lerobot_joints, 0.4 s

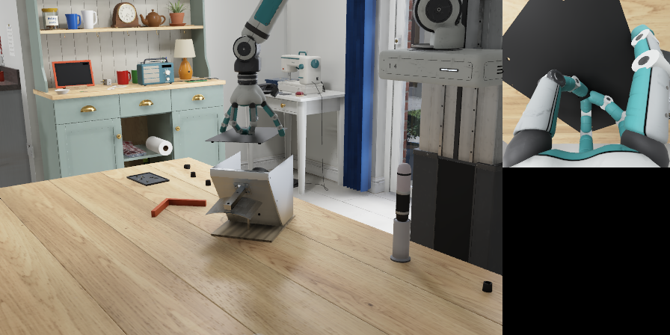R joints 46 44 104 1 32 -82, 424 -376 230, 0 0 -100, 82 58 1, 6, tips 0 -10 132, 94 -30 143, 6 9 133, -7 10 133, -97 -31 141. Torso joints 871. Base. Camera 1404 1085 571, -54 -80 -24, -83 56 -2
{"j1.pos": 46.2, "j2.pos": 44.1, "j3.pos": 103.7, "j4.pos": 0.8, "j5.pos": 31.9, "j6.pos": -81.9, "grip.pos": 4, "thumb_x.pos": 0.0, "thumb_y.pos": -10.0, "thumb_z.pos": 132.5, "index_x.pos": 93.6, "index_y.pos": -30.0, "index_z.pos": 142.6, "middle_x.pos": 6.4, "middle_y.pos": 9.0, "middle_z.pos": 132.6, "ring_x.pos": -7.0, "ring_y.pos": 9.6, "ring_z.pos": 132.6, "little_x.pos": -96.7, "little_y.pos": -31.0, "little_z.pos": 141.3, "t1.pos": 871.2, "forward.pos": 0.0, "left.pos": 0.0, "turn_left.pos": 0.0}

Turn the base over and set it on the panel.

{"j1.pos": 38.3, "j2.pos": 42.9, "j3.pos": 107.3, "j4.pos": 0.6, "j5.pos": 28.9, "j6.pos": -74.3, "grip.pos": 0, "thumb_x.pos": 0.0, "thumb_y.pos": -0.3, "thumb_z.pos": 124.6, "index_x.pos": 89.1, "index_y.pos": -29.4, "index_z.pos": 144.7, "middle_x.pos": 0.4, "middle_y.pos": 2.0, "middle_z.pos": 124.6, "ring_x.pos": -4.0, "ring_y.pos": -1.4, "ring_z.pos": 123.6, "little_x.pos": -90.6, "little_y.pos": -29.1, "little_z.pos": 144.8, "t1.pos": 871.4, "forward.pos": 0.0, "left.pos": -0.2, "turn_left.pos": 0.0}
